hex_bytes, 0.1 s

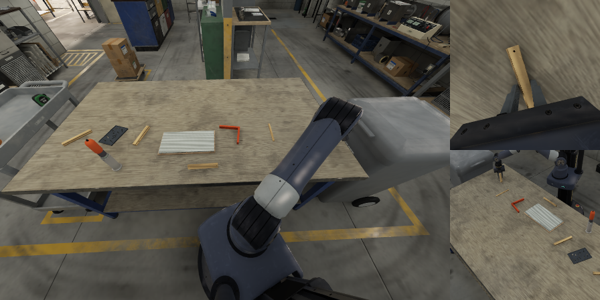R 513 673 536, -1 100 -1, -46 -1 -89, 26. Base. Camera 688, 0 80 60, 100 0 0

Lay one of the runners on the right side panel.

800800800800800800FFF800800800
